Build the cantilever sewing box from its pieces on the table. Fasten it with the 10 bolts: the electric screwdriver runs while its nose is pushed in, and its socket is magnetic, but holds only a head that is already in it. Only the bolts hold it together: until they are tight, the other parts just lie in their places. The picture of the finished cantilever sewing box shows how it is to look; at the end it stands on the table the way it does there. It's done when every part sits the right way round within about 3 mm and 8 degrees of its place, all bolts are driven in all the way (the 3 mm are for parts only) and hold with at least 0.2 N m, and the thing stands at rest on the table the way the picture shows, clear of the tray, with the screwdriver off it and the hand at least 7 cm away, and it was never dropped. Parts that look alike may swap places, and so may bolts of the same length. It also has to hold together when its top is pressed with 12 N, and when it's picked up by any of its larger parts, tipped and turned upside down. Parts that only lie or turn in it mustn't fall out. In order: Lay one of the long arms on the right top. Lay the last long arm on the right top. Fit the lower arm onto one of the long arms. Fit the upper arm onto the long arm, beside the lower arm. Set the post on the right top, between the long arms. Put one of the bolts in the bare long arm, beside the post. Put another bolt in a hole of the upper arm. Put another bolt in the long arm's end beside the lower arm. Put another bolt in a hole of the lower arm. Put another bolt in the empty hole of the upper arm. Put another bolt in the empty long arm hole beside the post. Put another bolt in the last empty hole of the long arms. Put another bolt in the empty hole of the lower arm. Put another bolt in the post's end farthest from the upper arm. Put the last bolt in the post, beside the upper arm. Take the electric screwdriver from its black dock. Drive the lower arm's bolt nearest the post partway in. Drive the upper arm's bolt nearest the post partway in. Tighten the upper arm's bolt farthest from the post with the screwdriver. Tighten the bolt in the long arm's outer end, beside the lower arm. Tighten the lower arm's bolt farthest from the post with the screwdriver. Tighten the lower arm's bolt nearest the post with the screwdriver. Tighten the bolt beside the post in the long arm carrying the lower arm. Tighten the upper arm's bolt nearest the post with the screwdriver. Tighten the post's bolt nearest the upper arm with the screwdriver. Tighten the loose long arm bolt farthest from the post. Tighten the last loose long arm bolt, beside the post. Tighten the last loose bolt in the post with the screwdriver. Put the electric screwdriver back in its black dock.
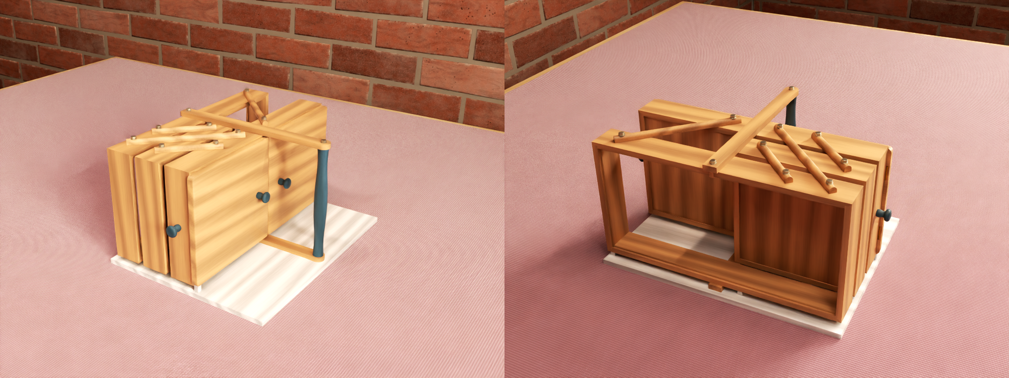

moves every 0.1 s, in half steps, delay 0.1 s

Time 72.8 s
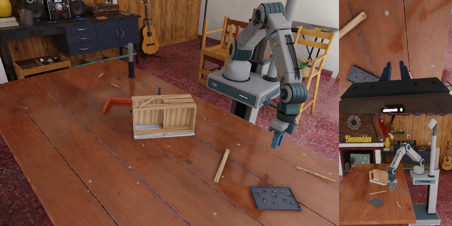C531 R618650436499600500575501566023e608541507

R602528458499470498500
R596530460499472498500
R590530467500474500500
R573530473498480501500
R545530483498488501500
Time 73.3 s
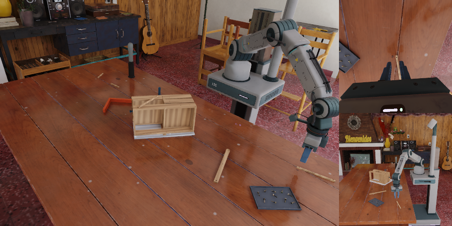C531 R643657427500600500557500582023e619556499

R517528494
R502516499
hold
hold
hold
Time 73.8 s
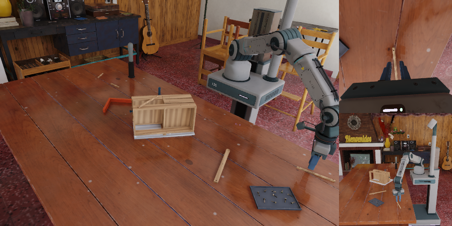C531 R647662425500600499554501584023e621560498

hold
hold
R500500500
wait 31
R501502497
R506508493
R513516489
R519522487
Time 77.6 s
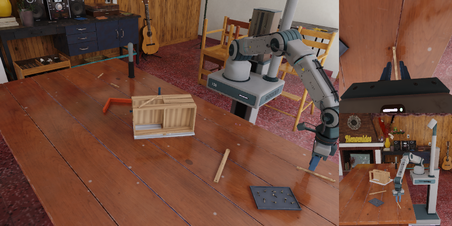C531 R648664424500600499554501584023e622562497

R517524487
R510522492
R503516497
R499510498
R498506501
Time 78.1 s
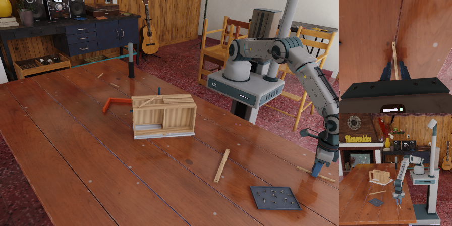C531 R650668422500600499554501584023e624568495

R499506503
R501504502
hold
R501502502500500500478
hold
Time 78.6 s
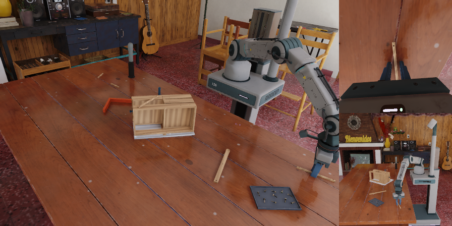C531 R650669422500600499554501584007e624568495

hold
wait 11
R500494500
R498480501
R488464507
R468454518
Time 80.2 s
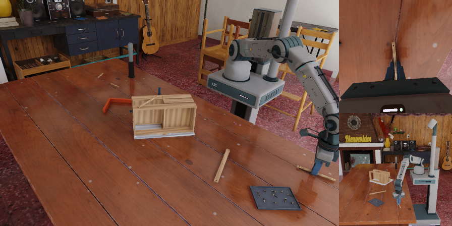C531 R650666423500600499554501584007e623565496

R445452529
R425456539502502499500
R415460547
R411462548
R410460551500502500500
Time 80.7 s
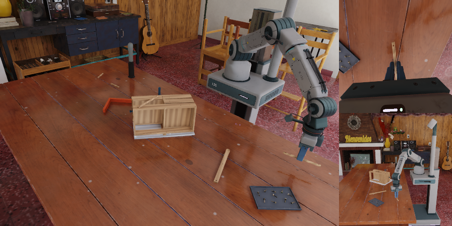C531 R631655433500600499555500584007e611547503

R407460549
R409462547
R410464546
R413464547
R412464550500502500500e462452546
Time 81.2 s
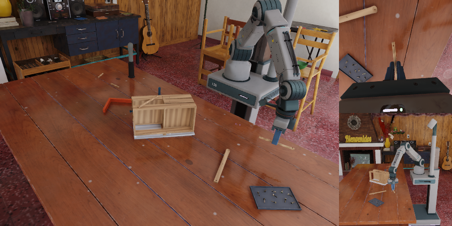C531 R608645445500600499555501583007e598532514

R411464552
R409462555
R407460554
R406460550503502501500
R407462547
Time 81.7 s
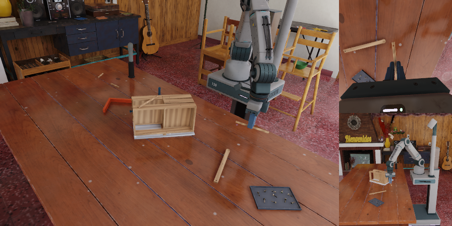C531 R585636458500600499556501583007e588522527

R407464547
R407464549500500500500
R407466549500502500500
R407468549
R406474552
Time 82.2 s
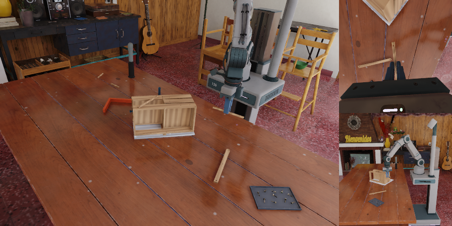C531 R562627470500600500557500582007e580516539

R403480555
R403488555500502500500
R402492553
R402494553
R403496555
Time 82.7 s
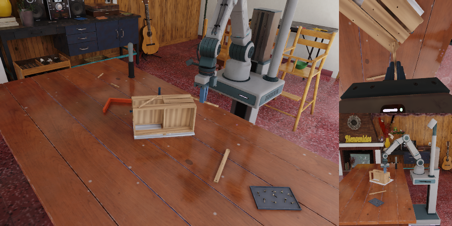C531 R537624484500600499558500581007e572515547

R403500555
R412504550500502500500
R427512540
R452520526
R475526514
